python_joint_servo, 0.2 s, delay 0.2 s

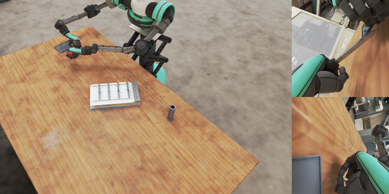R joints 56 46 -31 72 103 -94 -133, 566 -261 9, 40 39 -83, -69 73 1, 0, tips 17 40 106, 19 53 107, 6 43 72, -10 41 64, -22 39 58. L joints 72 3 -67 60 41 -18 -21, 698 -174 38, 65 -23 -73, -22 86 -46, 0, tips 35 -64 103, 20 -38 67, 5 -36 68, -9 -32 63, -22 -31 61. Torso joints 153. Base. Camera 1405 1048 1115, -55 -39 -74, -63 77 6
right.servo_j([0.976, 0.802, -0.547, 1.259, 1.802, -1.649, -2.313])
right.gripper.move(0.000)
right.move_thumb(0.017, 0.040, 0.106)
right.move_index(0.019, 0.053, 0.107)
right.move_middle(0.006, 0.043, 0.072)
right.move_ring(-0.010, 0.041, 0.064)
right.move_little(-0.022, 0.039, 0.058)
left.servo_j([1.257, 0.044, -1.163, 1.053, 0.717, -0.322, -0.362])
left.gripper.move(0.000)
left.move_thumb(0.035, -0.064, 0.103)
left.move_index(0.020, -0.038, 0.067)
left.move_middle(0.005, -0.036, 0.068)
left.move_ring(-0.009, -0.032, 0.063)
left.move_little(-0.022, -0.031, 0.061)
torso.move(0.153)
base.move(0.000, 0.000, 0.000)

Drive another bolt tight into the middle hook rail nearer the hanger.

right.servo_j([0.874, 0.911, -0.477, 1.416, 1.798, -1.485, -2.038])
right.gripper.move(0.002)
right.move_thumb(0.017, 0.035, 0.106)
right.move_index(0.018, 0.059, 0.108)
right.move_middle(0.006, 0.043, 0.074)
right.move_ring(-0.010, 0.040, 0.066)
right.move_little(-0.022, 0.039, 0.059)
left.servo_j([1.332, 0.266, -1.218, 1.228, 0.896, -0.352, -0.428])
left.move_thumb(0.035, -0.065, 0.102)
left.move_index(0.021, -0.046, 0.056)
left.move_middle(0.005, -0.046, 0.060)
left.move_ring(-0.011, -0.042, 0.054)
left.move_little(-0.022, -0.039, 0.049)
